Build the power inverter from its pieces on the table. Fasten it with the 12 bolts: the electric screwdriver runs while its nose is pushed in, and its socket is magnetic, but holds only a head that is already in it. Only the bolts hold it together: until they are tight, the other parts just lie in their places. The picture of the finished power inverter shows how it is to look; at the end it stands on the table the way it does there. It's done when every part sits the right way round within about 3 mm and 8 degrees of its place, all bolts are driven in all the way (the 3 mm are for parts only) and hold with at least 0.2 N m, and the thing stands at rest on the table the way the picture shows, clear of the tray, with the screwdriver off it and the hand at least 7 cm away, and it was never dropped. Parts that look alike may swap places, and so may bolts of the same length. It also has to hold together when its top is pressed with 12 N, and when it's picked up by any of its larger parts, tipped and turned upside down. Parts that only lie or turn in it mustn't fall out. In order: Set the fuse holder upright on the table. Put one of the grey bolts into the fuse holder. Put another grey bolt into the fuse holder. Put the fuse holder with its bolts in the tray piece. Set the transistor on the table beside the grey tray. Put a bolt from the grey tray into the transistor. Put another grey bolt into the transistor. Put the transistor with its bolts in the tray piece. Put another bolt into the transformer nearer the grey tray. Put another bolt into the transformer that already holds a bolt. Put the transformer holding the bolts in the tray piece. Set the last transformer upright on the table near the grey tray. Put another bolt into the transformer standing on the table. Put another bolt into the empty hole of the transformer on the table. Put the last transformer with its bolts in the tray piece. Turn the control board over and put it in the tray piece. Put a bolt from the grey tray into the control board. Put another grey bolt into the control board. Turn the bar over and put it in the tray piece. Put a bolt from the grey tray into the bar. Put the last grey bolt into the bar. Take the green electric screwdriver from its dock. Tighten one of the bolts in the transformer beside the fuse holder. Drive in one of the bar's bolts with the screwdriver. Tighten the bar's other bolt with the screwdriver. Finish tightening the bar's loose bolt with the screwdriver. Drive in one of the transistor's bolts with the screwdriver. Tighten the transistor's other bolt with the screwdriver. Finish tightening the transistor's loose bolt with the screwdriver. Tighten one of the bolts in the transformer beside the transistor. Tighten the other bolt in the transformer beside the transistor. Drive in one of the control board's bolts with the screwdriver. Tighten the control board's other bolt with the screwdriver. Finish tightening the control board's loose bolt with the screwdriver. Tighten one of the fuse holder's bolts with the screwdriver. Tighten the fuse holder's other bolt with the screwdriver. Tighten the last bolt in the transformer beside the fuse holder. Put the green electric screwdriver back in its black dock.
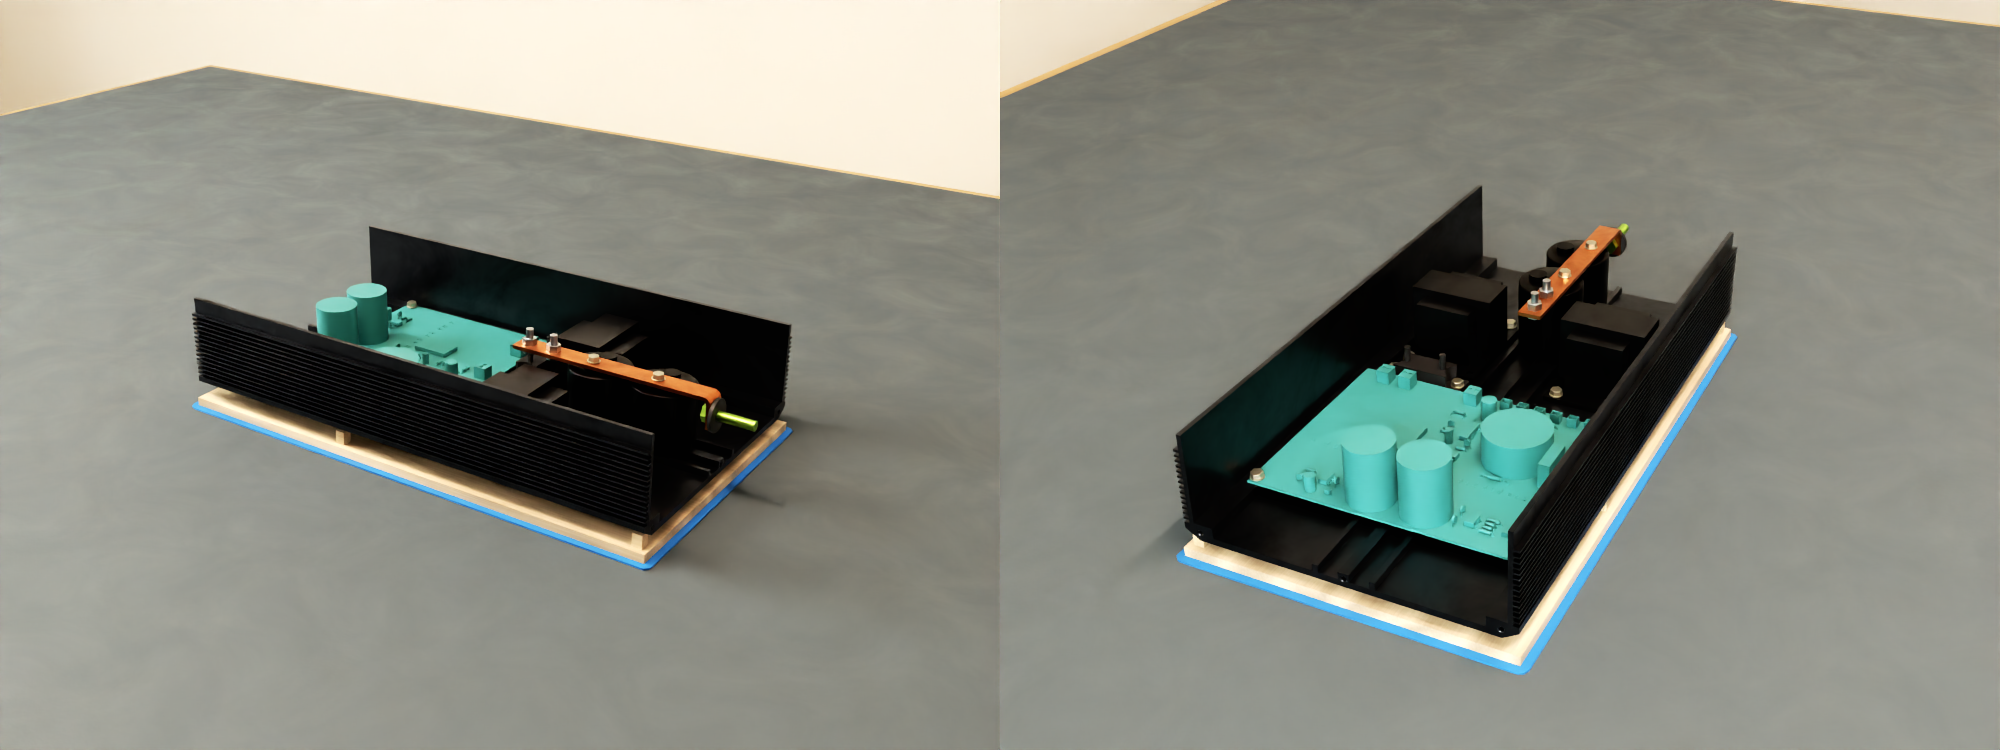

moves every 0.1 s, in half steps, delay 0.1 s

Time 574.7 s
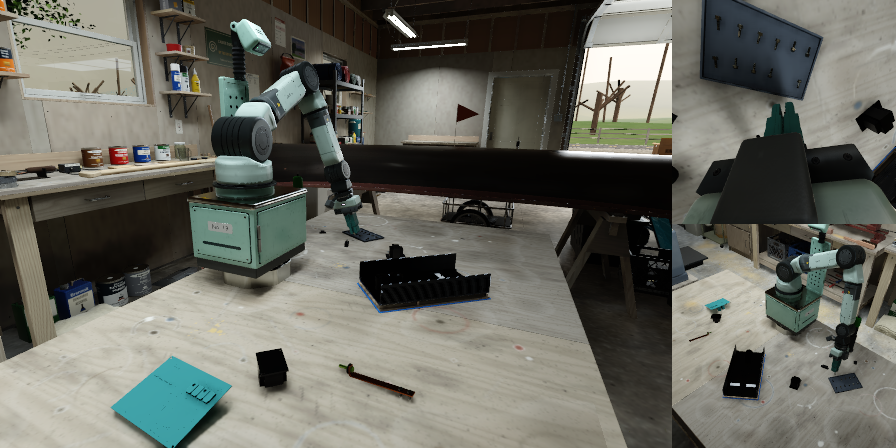C515 R521592576525597494587475458006e477462562

R480496484467476530500
R480498482467476532500
R482504484473480529500
R485510488479484524500
R487512491484486520500
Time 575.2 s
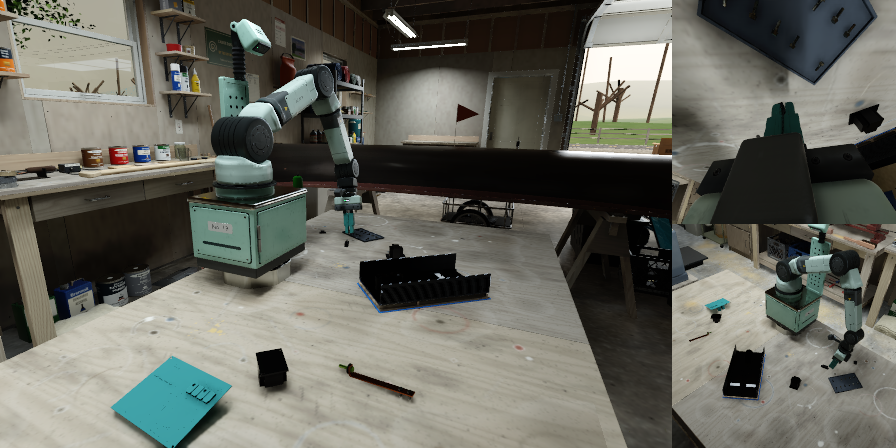C515 R516592572502595469598492483006e488467559

R491512493489492513500
R496510496495496507500
R498510498
hold
R500502500
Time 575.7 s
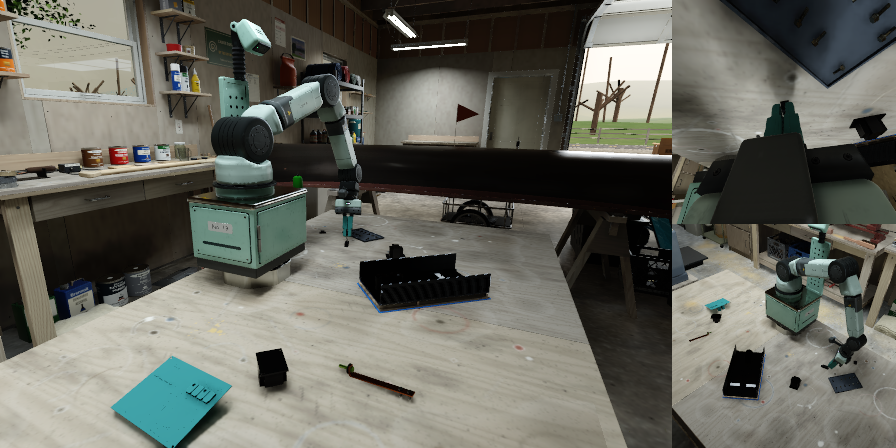C515 R514595570496593463599500489006e490471559

hold
hold
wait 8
R502506502
R503514506
R500514504
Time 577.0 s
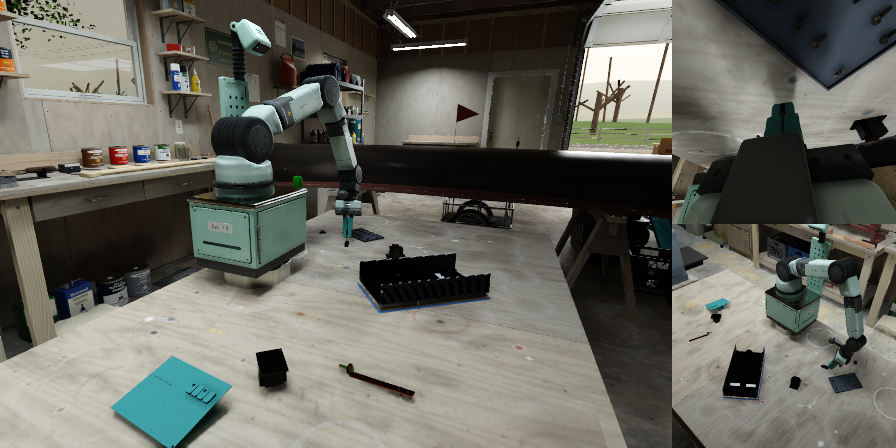C515 R515597571496593463599500489006e491472560

R500510500
R500506498
hold
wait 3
R500502500
R500504500
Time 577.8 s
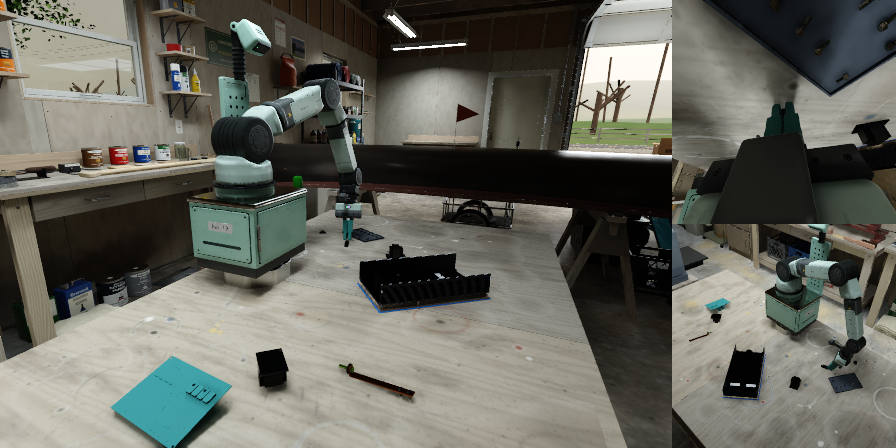C515 R514598571496593463599500489006e491474560

hold
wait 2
R502500500
hold
R500502500
hold
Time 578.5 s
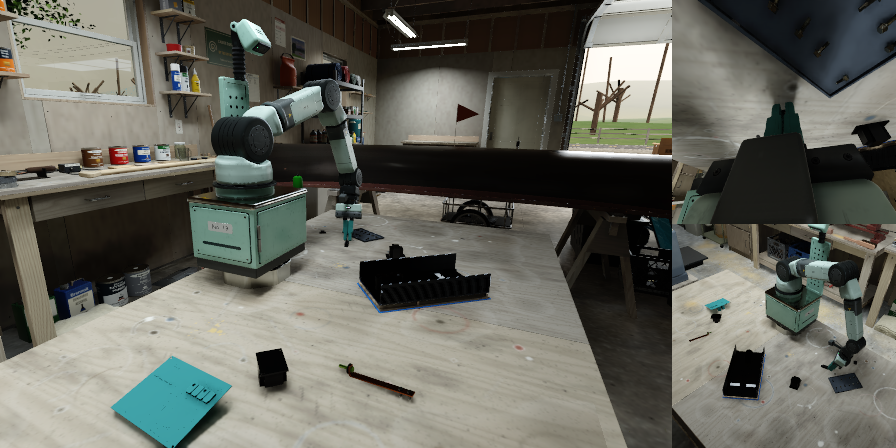C515 R515599571496593463599500489006e491474560

hold
R498500502
R498500500
hold
R500502498
R500502498
hold
R502502498
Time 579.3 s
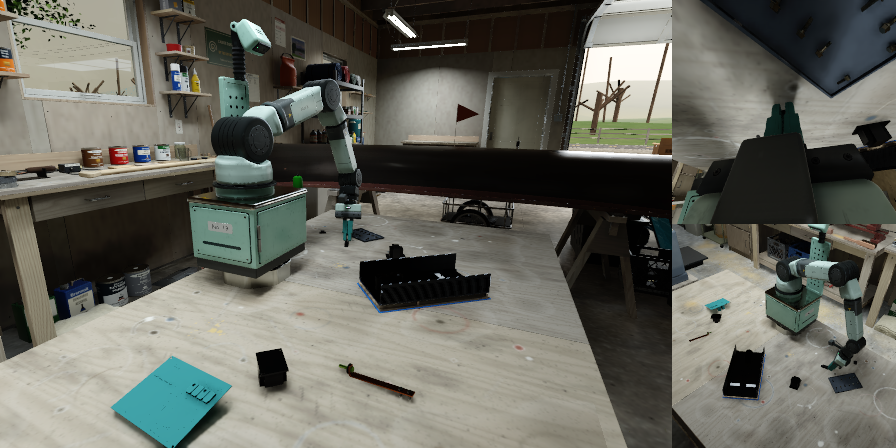C515 R514599571496593463599500489006e491474560

R504500500
hold
R500500502
R498502502
R498502502
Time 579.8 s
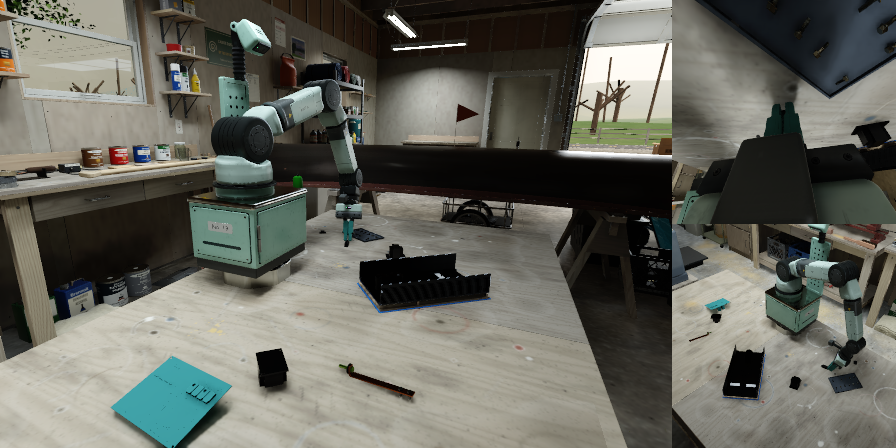C515 R515599571496593463599500489006e491474560

hold
R500500500
R500500498
hold
hold
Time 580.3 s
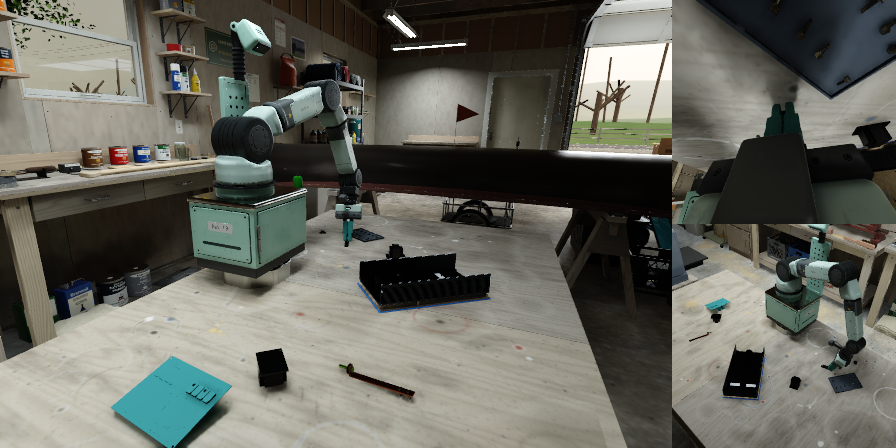C515 R515599571496593463599500489006e491474560

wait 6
R500500500498500500515
R500498500498500500505
hold
hold
hold
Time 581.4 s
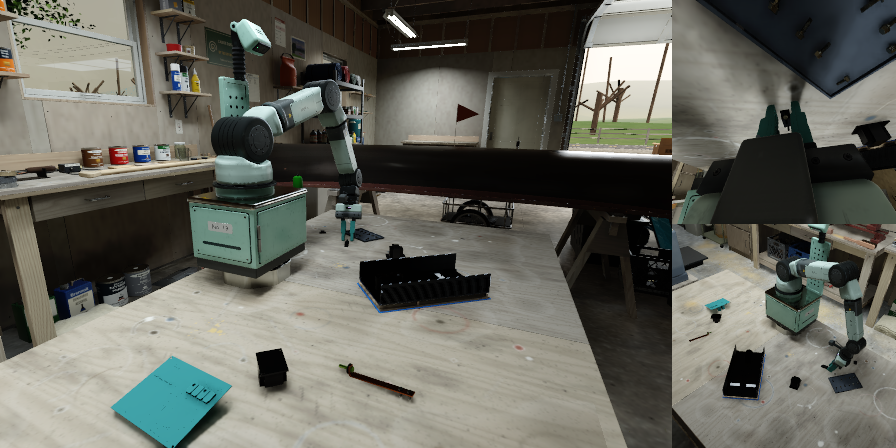C515 R515599571496592462599500489020e491474561

hold
hold
R500494500
R500484502
R498472502500500500505
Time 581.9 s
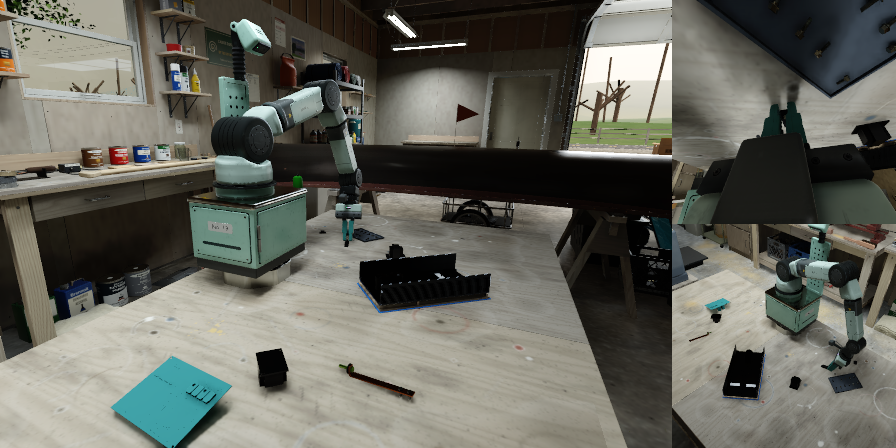C515 R515598571496592462599500489011e491473560

R498466500
R500466500
R500476500
R500488500
hold
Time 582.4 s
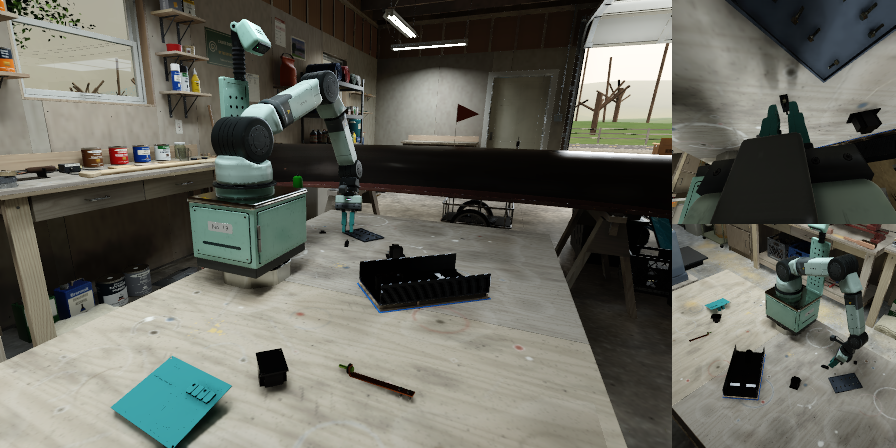C515 R514590571496593462599500489016e489468558

hold
hold
hold
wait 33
R500498500502498502500
R502494500502498502503
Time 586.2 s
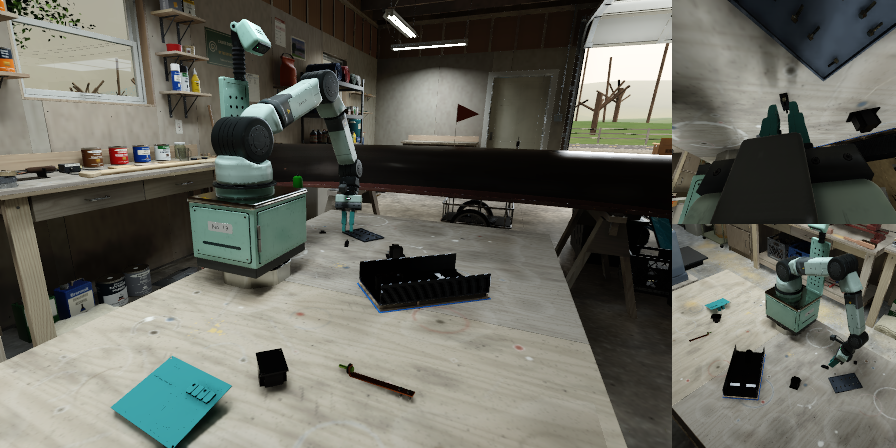C515 R514590571496593462599500489016e490467558

R506492501504494502500
R511494505508486503494
R515496508515478506500
R519496512519470508492
R523496512521464508500
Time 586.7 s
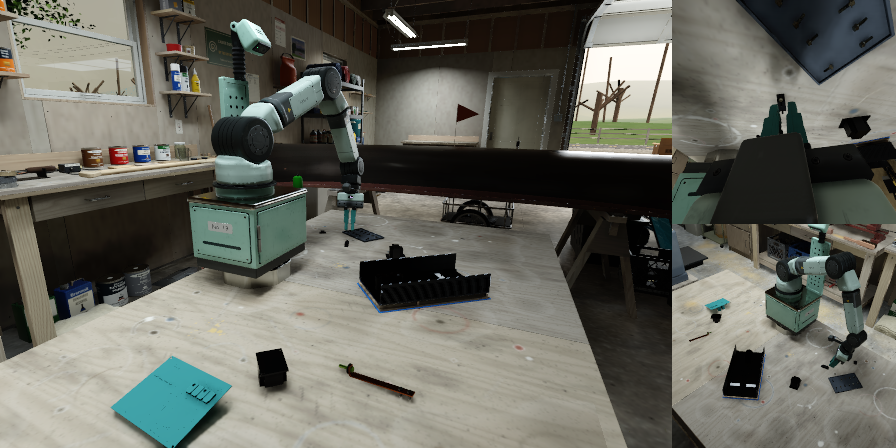C515 R517589572497595470600504502010e494464553

R526498513523460508500
R526500513525460505500
R526500513525460503500
R523504512522462502500
R517512510518468502503
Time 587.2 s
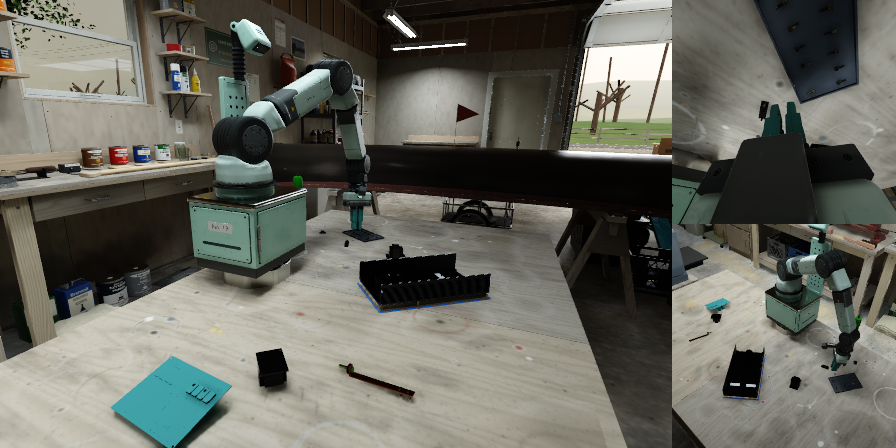C515 R524588576499600491591504540010e503461543

R513516509512478501503
R509516507510484499503
R504514504506490499496
R502512500
R500508500
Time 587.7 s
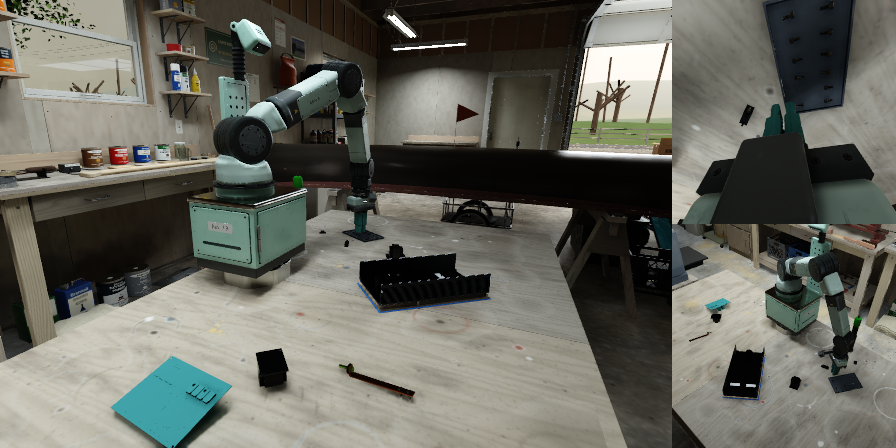C515 R527592577500600500583500555008e507464540

hold
hold
hold
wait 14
R500506500
R500514500
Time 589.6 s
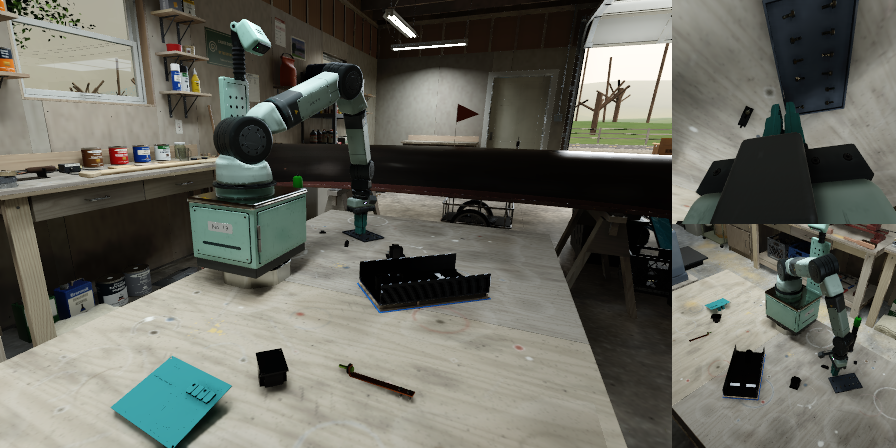C515 R527593577500600500583500555008e507465541

R500520500
R500520500
R500516500
hold
hold
